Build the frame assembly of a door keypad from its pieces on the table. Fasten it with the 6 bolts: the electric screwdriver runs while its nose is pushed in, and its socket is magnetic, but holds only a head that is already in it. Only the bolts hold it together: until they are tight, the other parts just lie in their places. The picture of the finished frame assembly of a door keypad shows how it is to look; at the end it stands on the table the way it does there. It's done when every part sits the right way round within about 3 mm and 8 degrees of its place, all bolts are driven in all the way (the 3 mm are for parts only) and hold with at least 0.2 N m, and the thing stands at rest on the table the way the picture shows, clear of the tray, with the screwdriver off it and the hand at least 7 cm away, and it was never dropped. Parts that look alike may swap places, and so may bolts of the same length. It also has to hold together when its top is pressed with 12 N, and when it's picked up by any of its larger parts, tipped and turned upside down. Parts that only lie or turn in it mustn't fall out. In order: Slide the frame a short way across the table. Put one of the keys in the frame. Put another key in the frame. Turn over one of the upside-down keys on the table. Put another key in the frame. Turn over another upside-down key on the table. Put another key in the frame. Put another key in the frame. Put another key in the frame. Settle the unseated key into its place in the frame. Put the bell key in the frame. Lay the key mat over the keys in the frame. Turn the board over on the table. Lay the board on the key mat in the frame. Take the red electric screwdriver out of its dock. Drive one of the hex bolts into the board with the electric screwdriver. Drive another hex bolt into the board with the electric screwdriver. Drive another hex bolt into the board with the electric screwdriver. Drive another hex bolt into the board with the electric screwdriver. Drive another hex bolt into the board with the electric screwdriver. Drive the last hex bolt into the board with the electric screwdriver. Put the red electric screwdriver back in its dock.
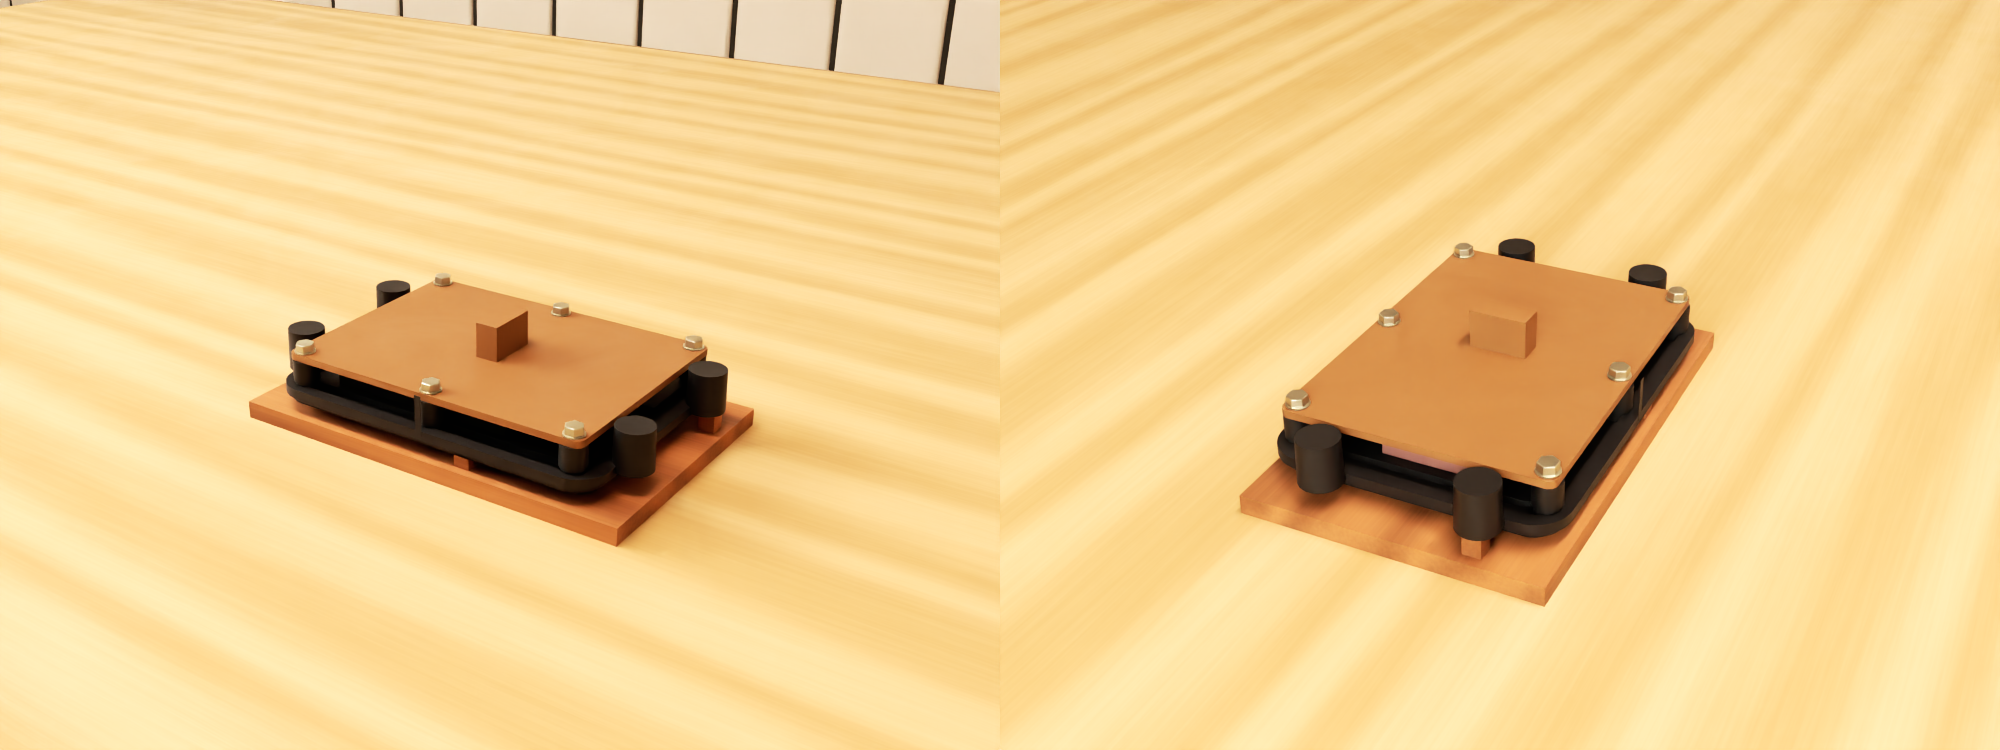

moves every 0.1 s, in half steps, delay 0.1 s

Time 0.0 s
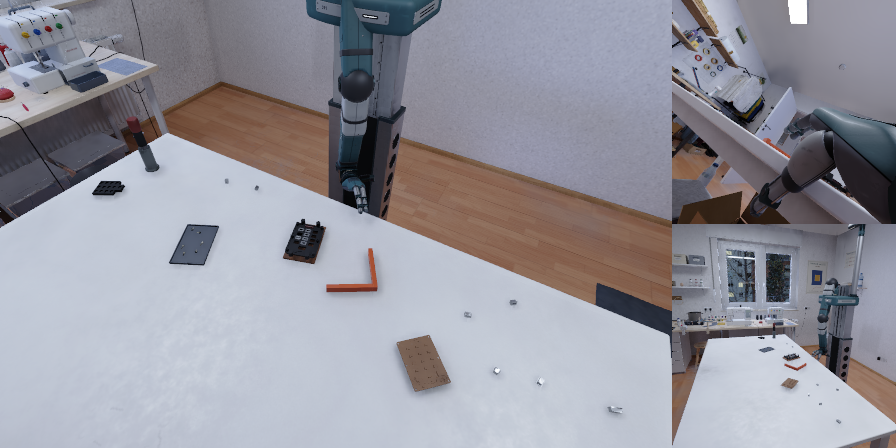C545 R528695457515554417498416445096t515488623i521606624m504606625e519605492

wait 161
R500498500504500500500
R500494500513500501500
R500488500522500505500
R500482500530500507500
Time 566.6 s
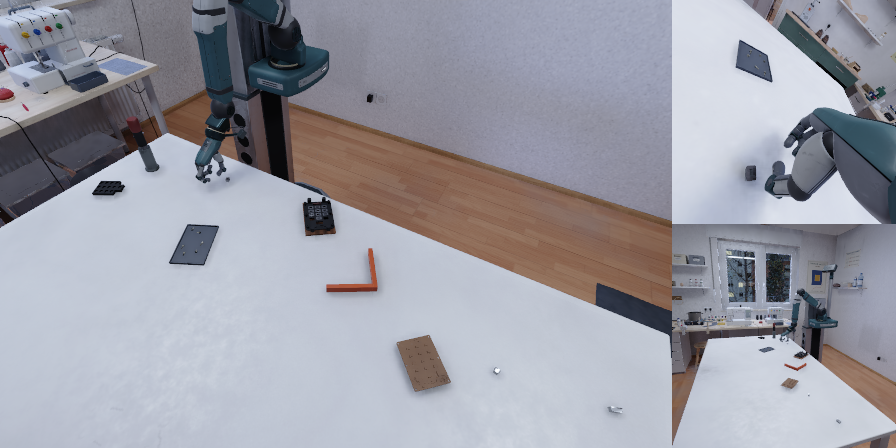C545 R401689491504600496438500422015t518526606i517568608m506543574e424551533

R459512488
R479508495
hold
R498498501
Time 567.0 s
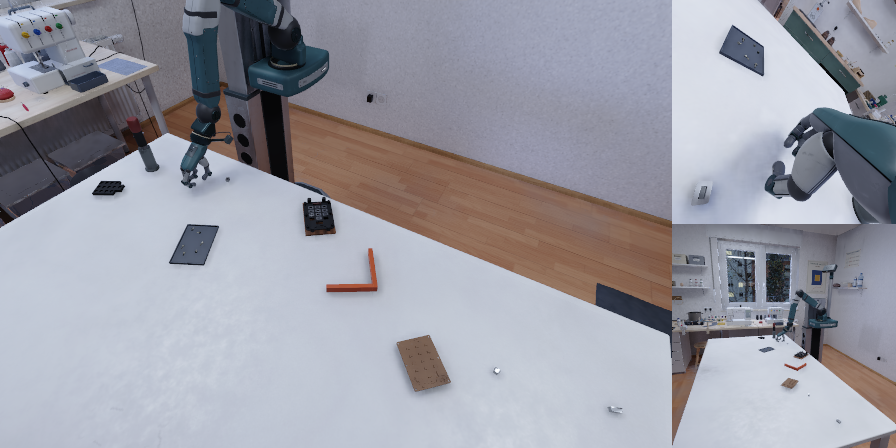C545 R391691488500600500441500419015t518526606i517568608m506543574e420553533

hold
hold
hold
R500500500500500500500
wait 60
R511498496499500498500t500501500i500499500
R533494485497498497500
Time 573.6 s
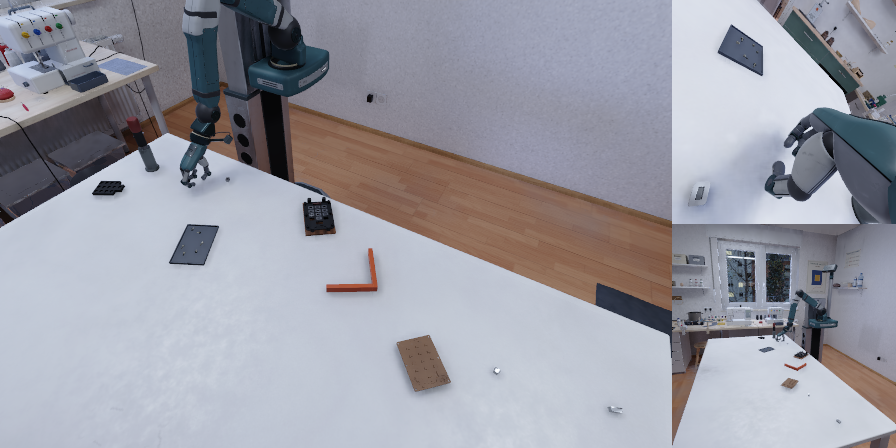C545 R391691488500600500441500420015t518526606i517568608m506543574e420553533

R557492475497494497500
R576490468496490495500
R587488466495490493500
R594484465494490491500
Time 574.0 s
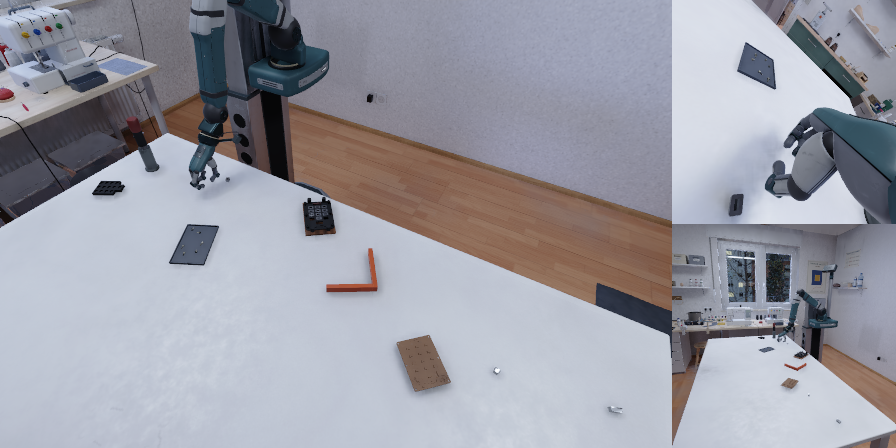C545 R402689483503600497444499417014t518527606i517567608m506543574e426552531

R598484470494488491500
R600486476496488491500
R596486482496490491500
R589490486497490493500
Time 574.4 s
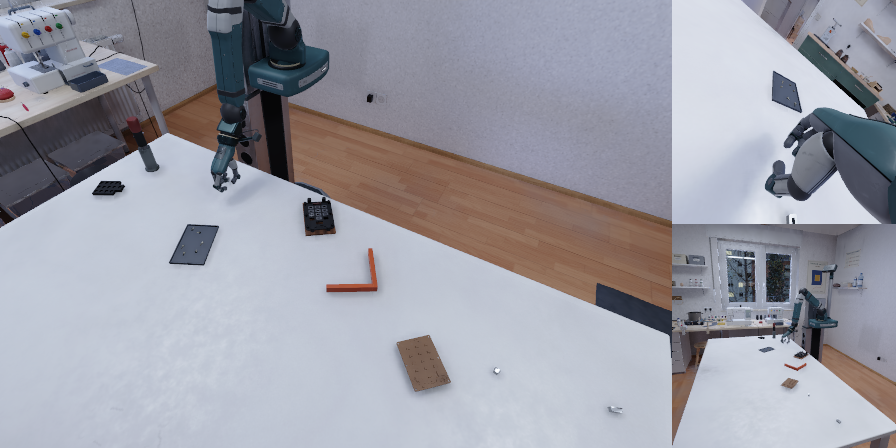C545 R423686477509599495451499413013t518527606i517567608m506543574e437549528

R578492491497490493500
R564494492498494494500
R545496493499496496500
R522498496499498498500
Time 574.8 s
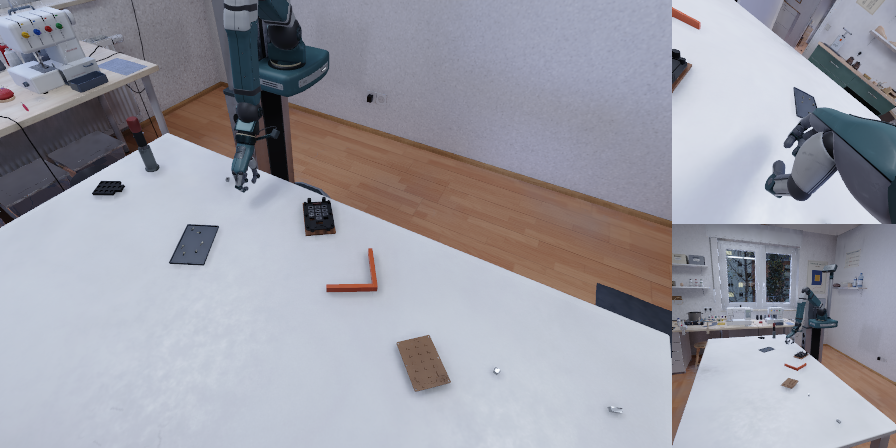C545 R439684475514599493457500410013t518527606i517567608m506543574e446547527

hold
hold
hold
hold
hold
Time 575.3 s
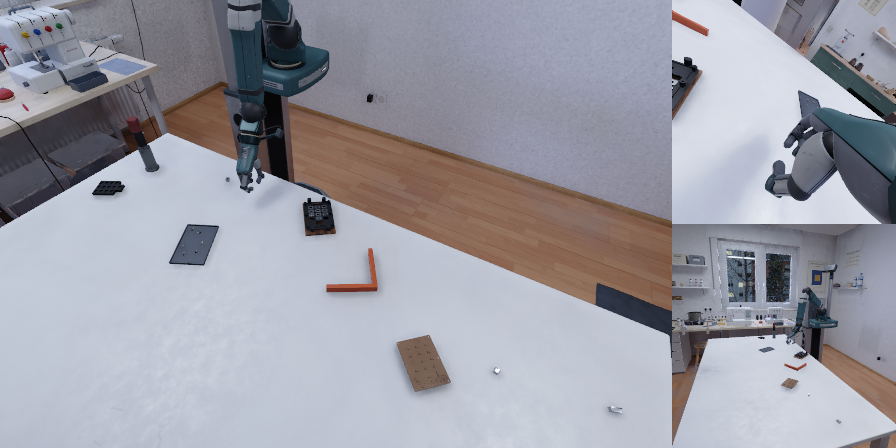C545 R442684474515599493458500409013t518527606i517567608m506543574e447547527

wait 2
B498500500
B491500500
B479500499
R496498501 B467500498
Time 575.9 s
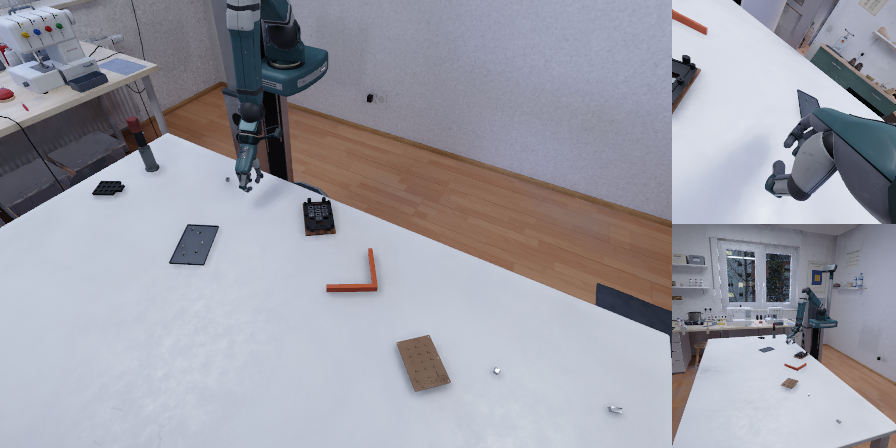C545 R440684476515599493458500409013t518527606i517567608m506543574e446547527

R494498502 B456500498
R496500501 B448500497
B441500497
B438500497
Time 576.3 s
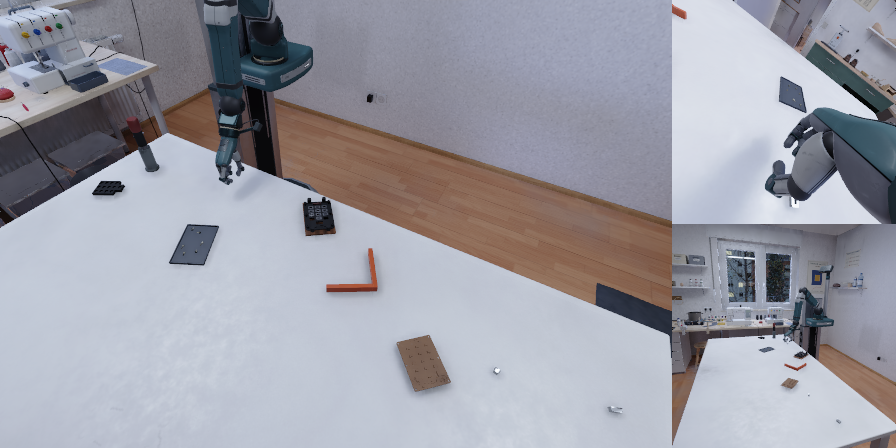C545 R420684486515599493457500410013t518527606i517567608m506543574e430547536

B436500497
R500500500 B437500496
B442500496
B449500497
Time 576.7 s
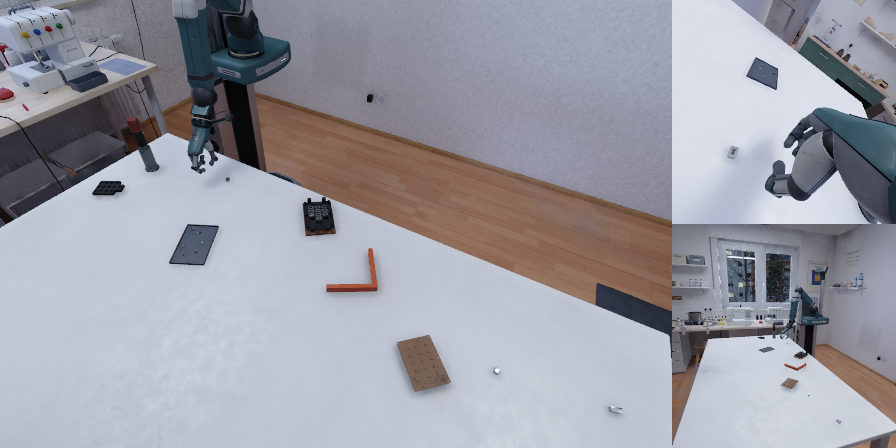C545 R395684500515599493456500410013t518527606i517567608m506543574e405547550

B456500498
R502500499 B466500498
R502500499 B479500499
R506500498 B491500500
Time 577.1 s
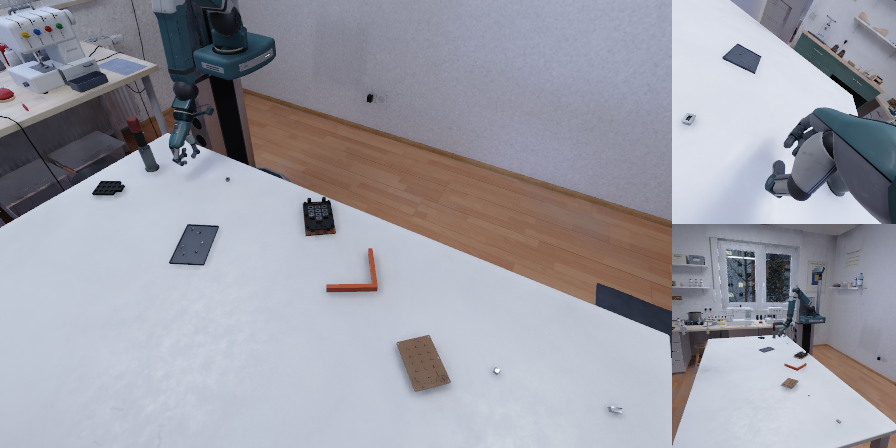C545 R379683509515599493455500410013t518527606i517567608m506543574e388547560

R506500498
hold
hold
hold
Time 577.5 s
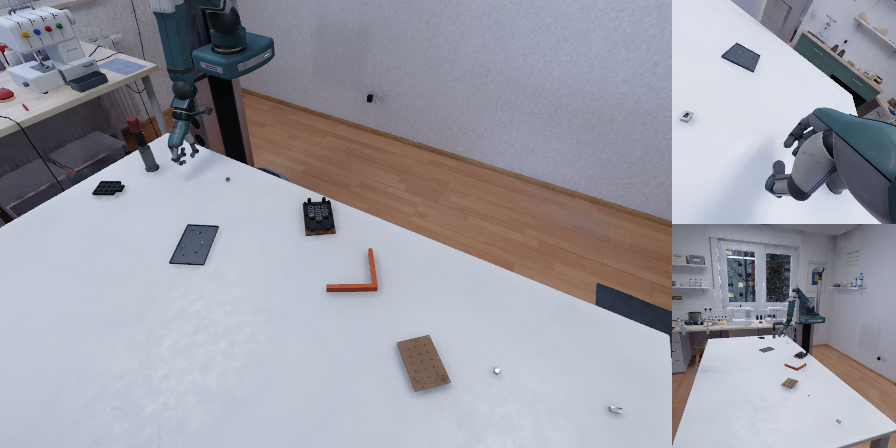C545 R379684509515599493456500410013t518527606i517567608m506543574e386547561

hold
hold
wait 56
R504500498
R524506490500494500500
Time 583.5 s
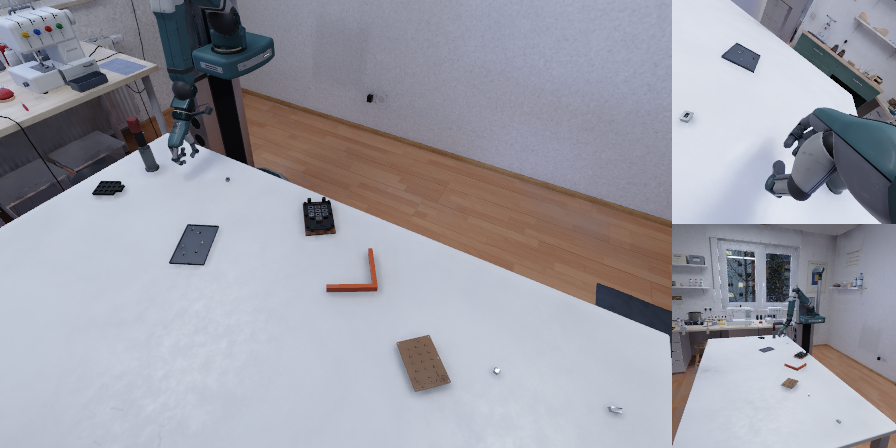C545 R379684509515599493456500410013t518527606i517567608m506543574e386547561

R547512482500488500500
R568518471500482500500
R580520464500480500500
R580520464500480500500
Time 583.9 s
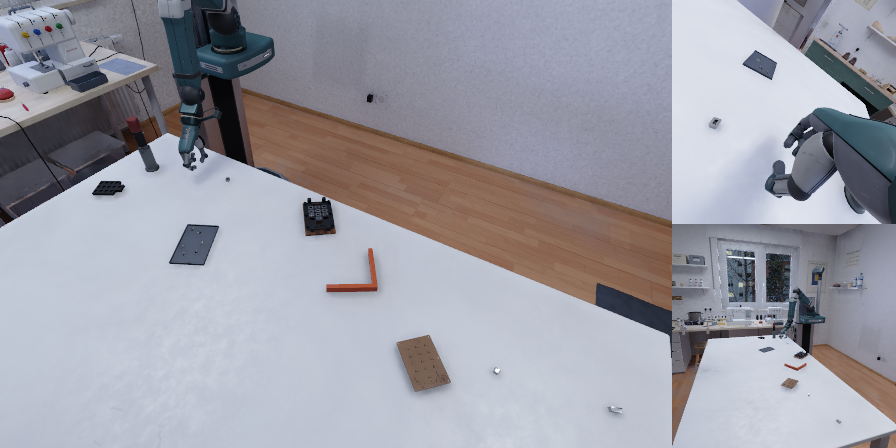C545 R390687504515599494465500406013t518527606i517567608m506543574e391549558

R576516470500482500500
R563512475500486500500
R548510484500490500500
R528506490
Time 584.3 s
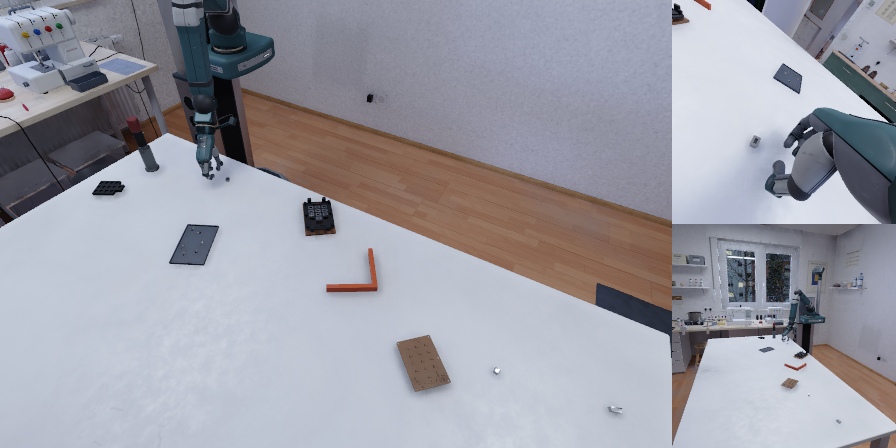C545 R405690498516599497477500403013t518527606i517567608m506543574e399554554

hold
hold
R501500502500500500500
hold
hold
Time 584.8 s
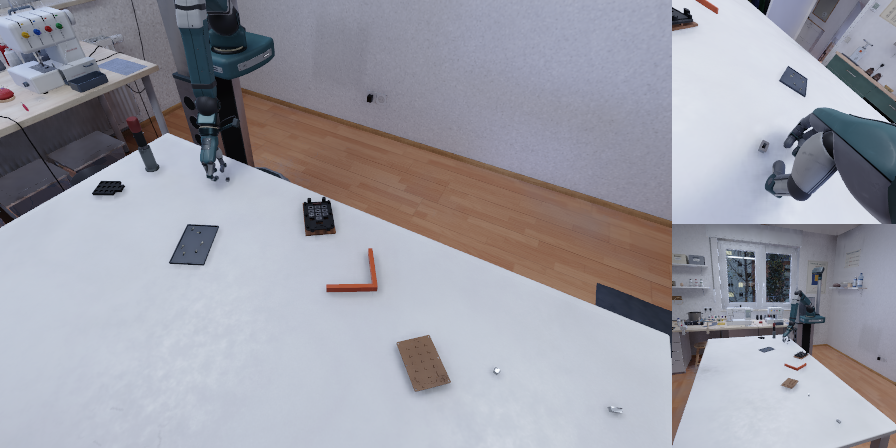C545 R407691498516599497478500402013t518527606i517567608m506543574e401555553

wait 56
R508498499500498500500
R522496495500496500500
R529496492499496498500
R530498494499496498500
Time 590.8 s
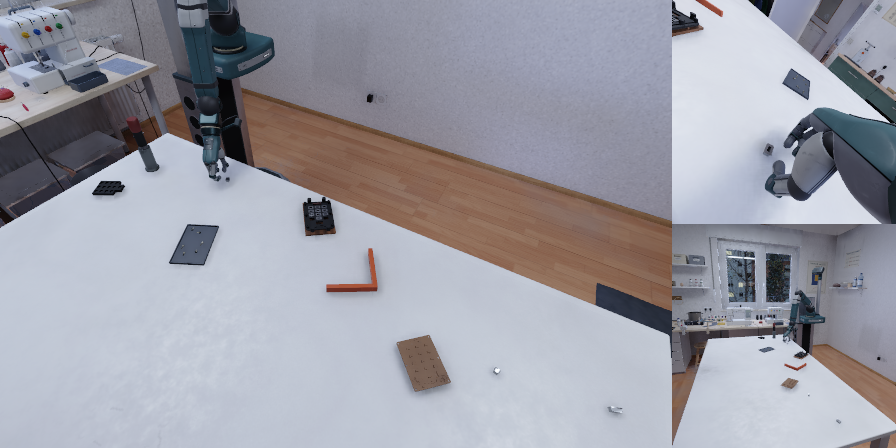C545 R410690497516599497480500402013t518527606i517567608m506543574e402554553

R523500497500496500500
hold
hold
R502500499
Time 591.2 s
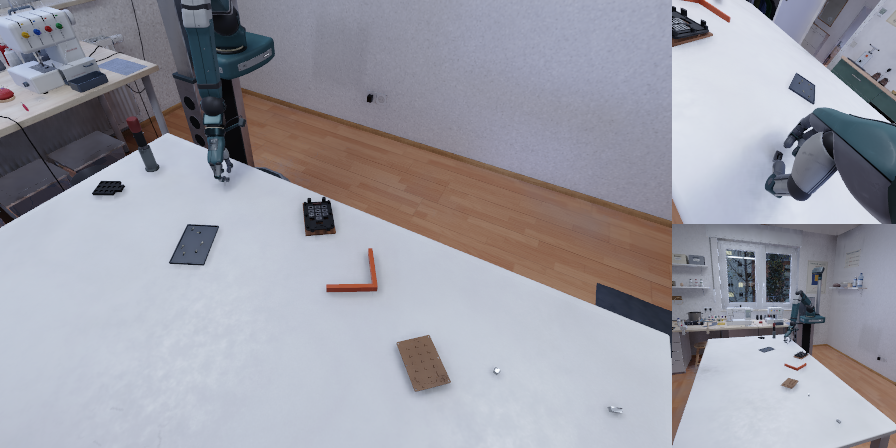C545 R413690496517599497482500402013t518527606i517567608m506543574e405555553

hold
hold
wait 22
R499506498
R500514494
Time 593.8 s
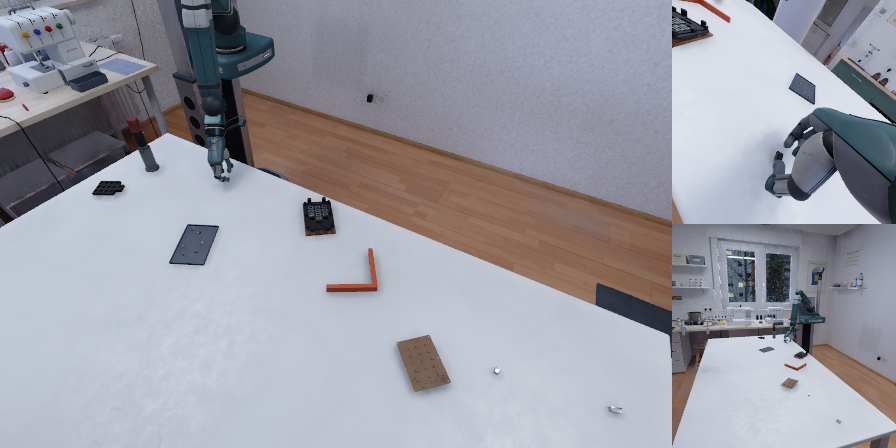C545 R414690496517599497482500402013t518527606i517567608m506543574e405555553

R500516494
R500512496
R500508500
hold
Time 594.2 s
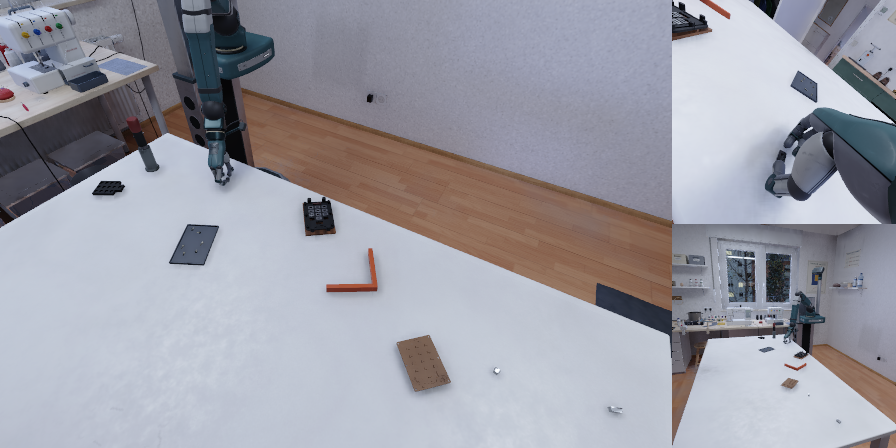C545 R414693495517599498482501402013t518527606i517567608m506543574e405557552

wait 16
Rt500504500i501495500
hold
Rt500504500i501495500
Ri500495500
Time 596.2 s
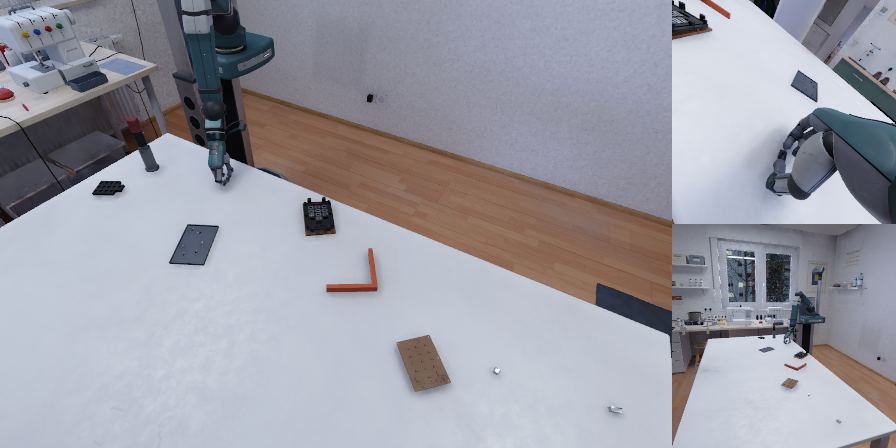C545 R414693495517599497482500402009t518529606i518564608m506543574e405558551

Rt500502500i500495500
Rt500502500i500495500
Ri500499500
Rt500500499i500498498m500500499
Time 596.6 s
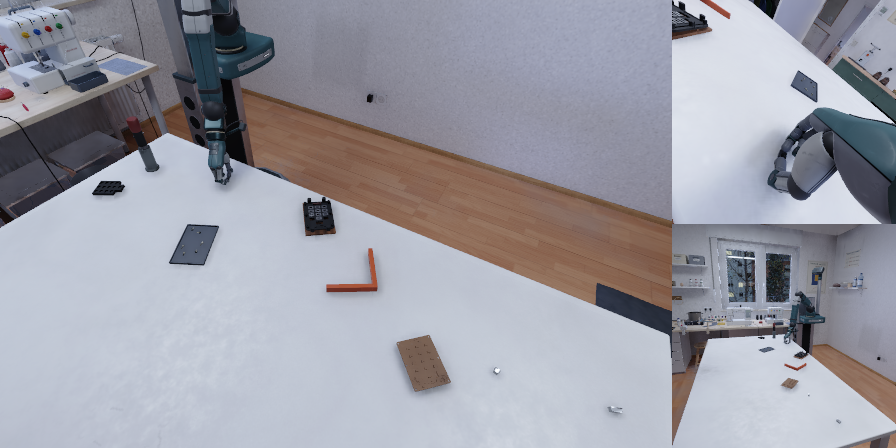C545 R414693495517599497482500402004t518532607i518559609m506543574e405558551

Rm500500497
Rt500502499i500496499
Ri500497500m500500497
Rm500500497
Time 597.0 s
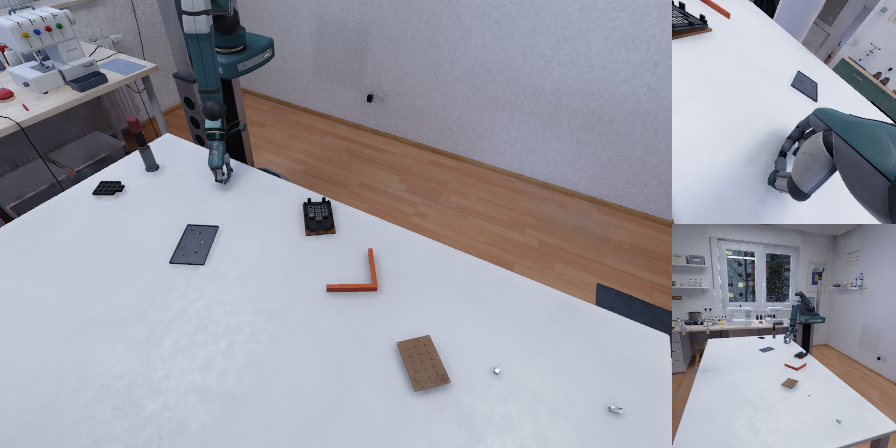C545 R414693495517599497482500402004t518532606i518558608m506543571e405558551

hold
Rm500501498
hold
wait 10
R500496500
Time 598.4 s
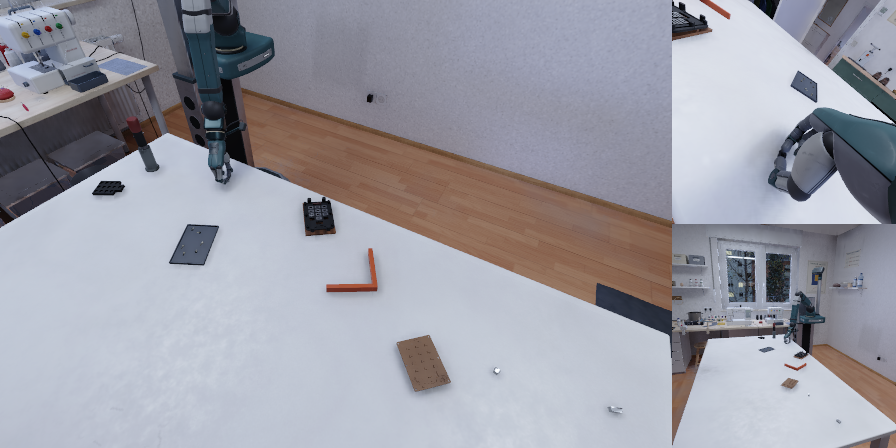C545 R414693495517599497482500402004t518532607i518558608m507544568e405557552

R500482500
R492470501500502500500
R471472503499508498500
R448478505499514498500
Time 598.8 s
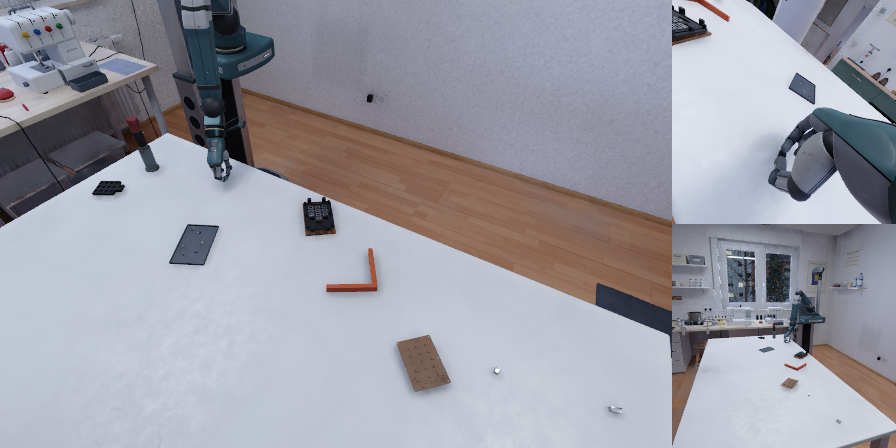C545 R413690495517599497482500402004t518532607i518558609m507544568e404554553

R428482511499518498500
R416482516499522498500
R410482518499522498500
R412484518499522498500
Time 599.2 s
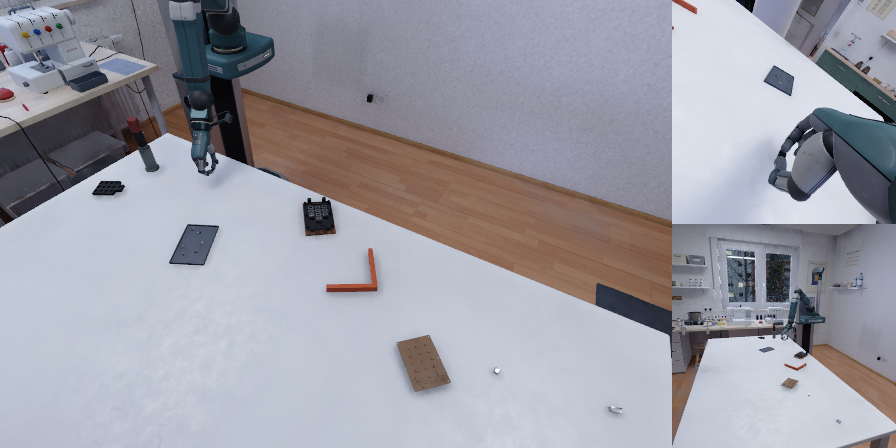C545 R399685497518598494469500405004t518532607i518558609m507544568e397550557

R420484521499522498500
R429484523499518498500
R442488522500514500500
R459494515500510500500
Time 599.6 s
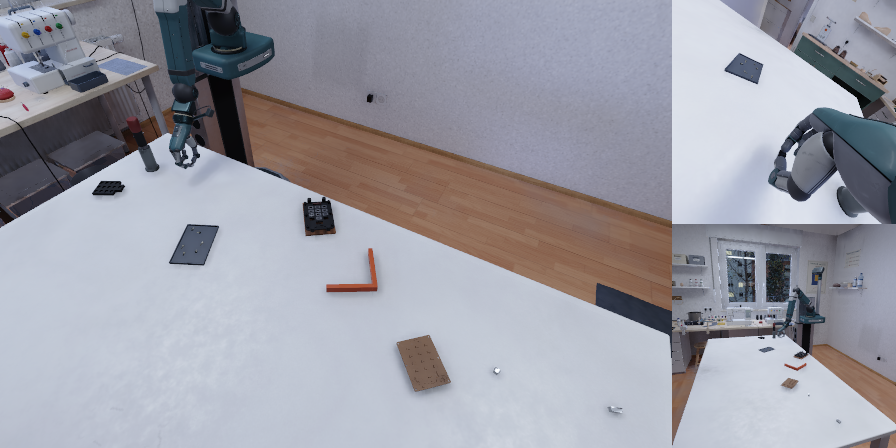C545 R382682502518598491454500411004t518532607i518558609m507544568e388547561

R479498507
hold
R496500502
hold
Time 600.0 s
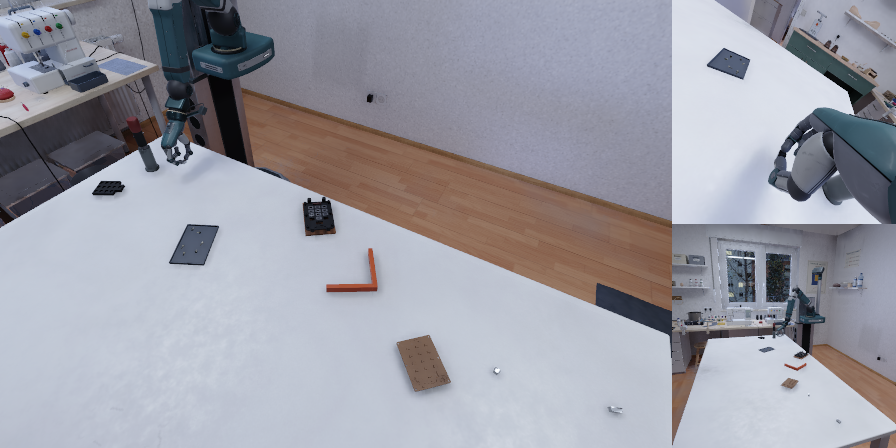C545 R377681504518598490450500413004t518532607i518558609m507544568e386546562

hold
hold
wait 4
B503500500
B508500500
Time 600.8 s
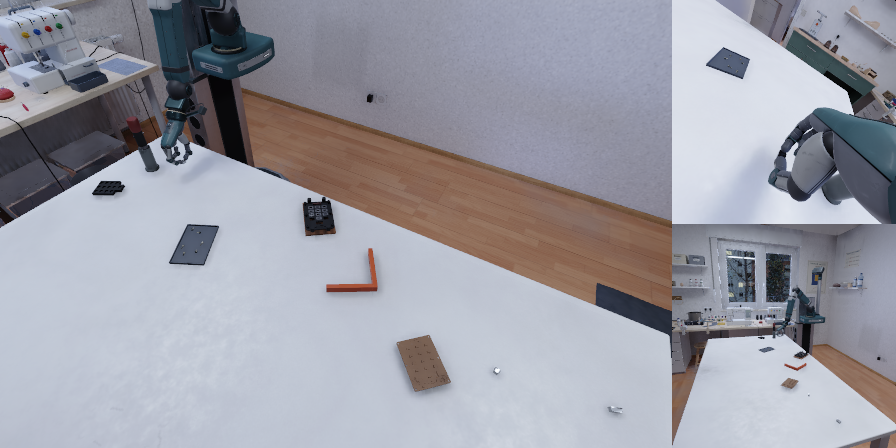C545 R377681504518598490450500413004t518532607i518558609m507544568e385546562

R502500499 B514500500
B518500500
B522500501
B527500501
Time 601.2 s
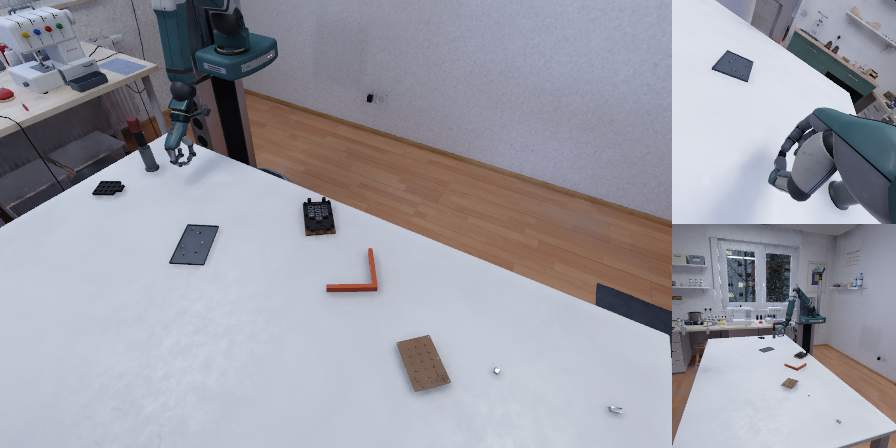C545 R381681501518598490450500413004t518532607i518558609m507544568e390546559

R502500499 B532500501
B536500500
R500500500 B539500501
B543500501
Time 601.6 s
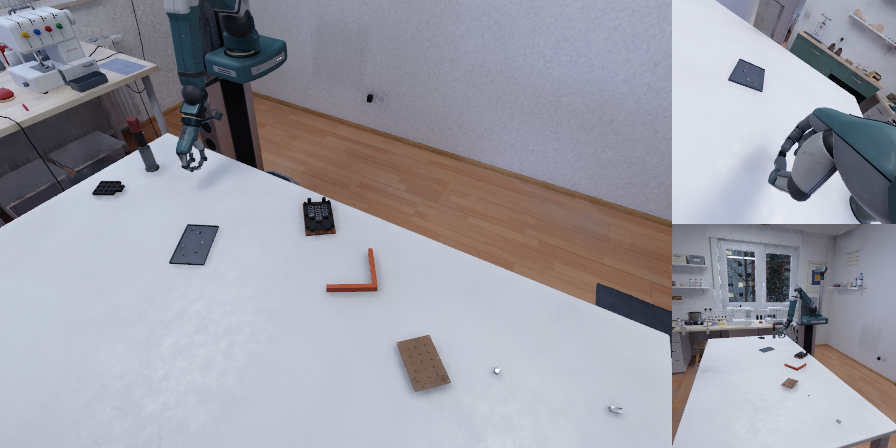C545 R393681494518598490450500413004t518532607i518558609m507544568e402546552

B548500501
R502500499 B552500501
B555500501
B557500501
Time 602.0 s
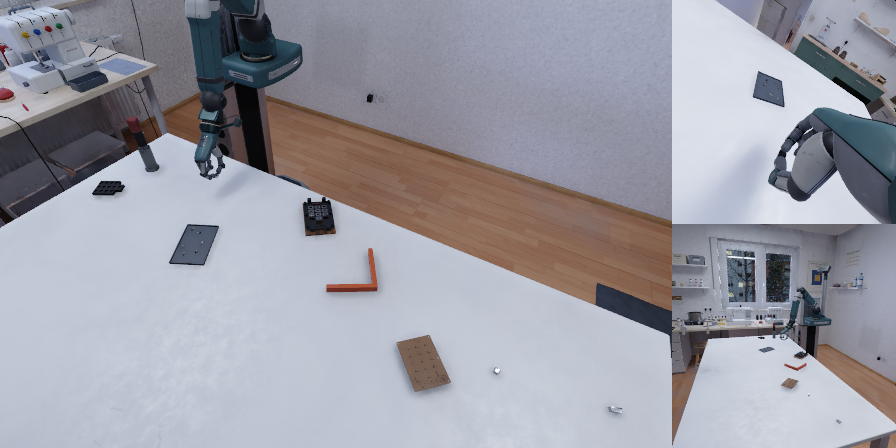C545 R411681483518598490451500413004t518532607i518558609m507544568e420546542

B560500501
B563500501
B566500501
B568500501
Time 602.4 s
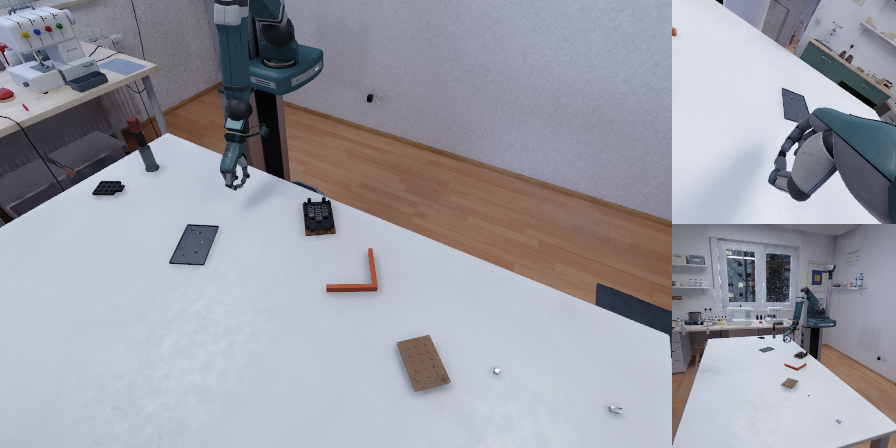C545 R434681470518598490451500413004t518532607i518558609m507544568e442546529

B570500501
B572500501
B573500501
B573500501
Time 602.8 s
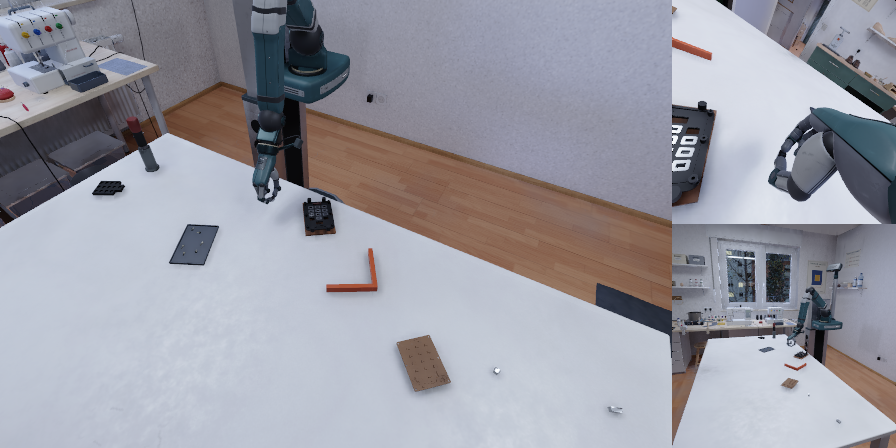C545 R461681455518598490451500413004t518532607i518558609m507544568e469546513

B574500501
B575500501
R502500499 B575500501
B574500502
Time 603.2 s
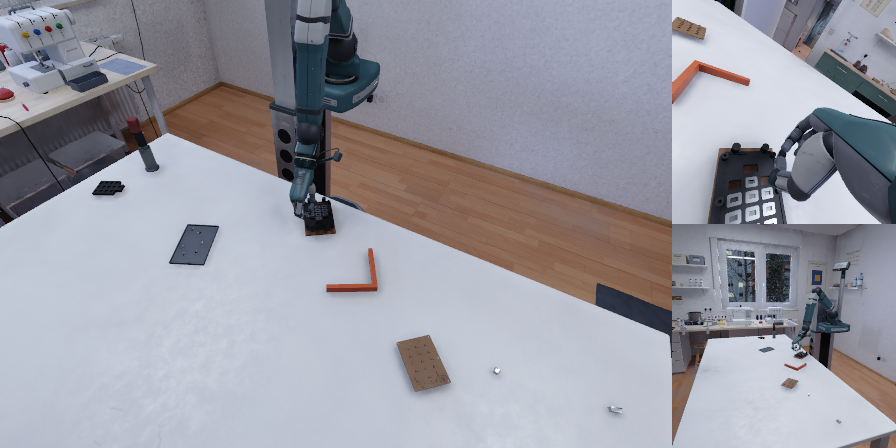C545 R490681438518598490451500413004t518532607i518558609m507544568e497546497

B573500502
B573500501
B572500501
B571500501
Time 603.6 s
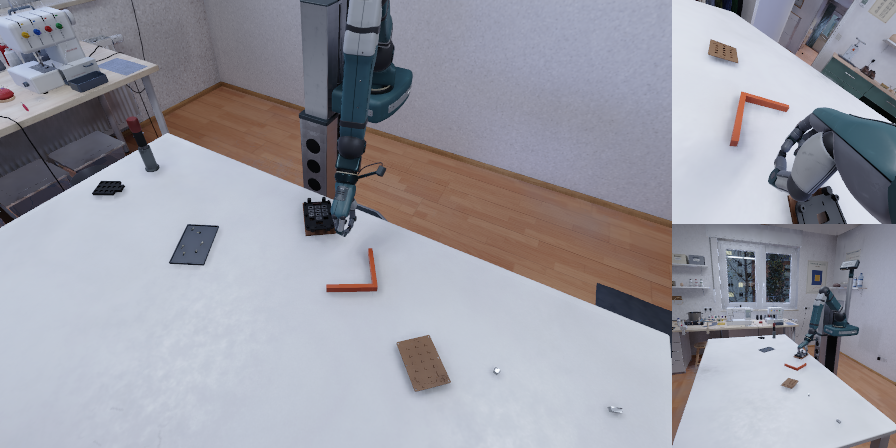C545 R518681422518598490452500412004t518532607i518558609m507544568e526546481

B568500501
B566500501
B564500501
B562500501
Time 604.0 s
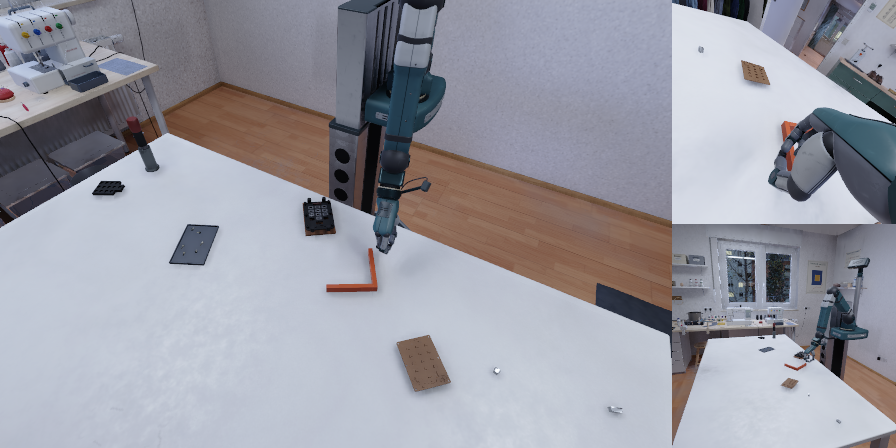C545 R545681407518598490452500412004t518532607i518558609m507544568e552546466

B559500501
B555500501
B552500501
B549500501
